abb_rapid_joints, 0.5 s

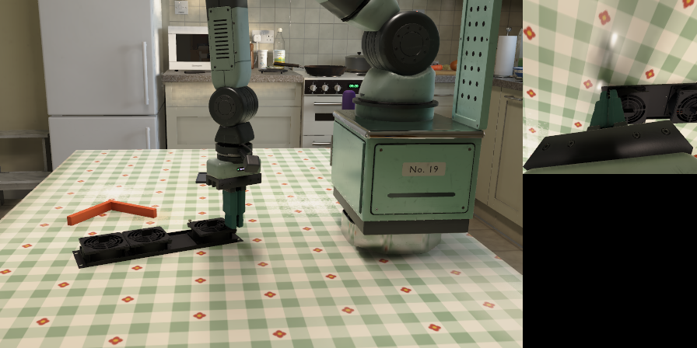R joints -3 49 4 135 34 -4 33, 315 6 43, 0 1 -100, 88 48 0, 5. Camera 362 1009 400, -10 -96 -25, -100 10 1
MoveAbsJ [-2.8,49.0,3.7,134.7,33.9,-4.2,32.6], vmax, fine, tool0;
g_MoveTo 4.5;

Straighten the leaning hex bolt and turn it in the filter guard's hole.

MoveAbsJ [-2.8,49.3,3.6,134.6,33.9,-4.6,32.6], vmax, fine, tool0;
g_MoveTo 0.0;
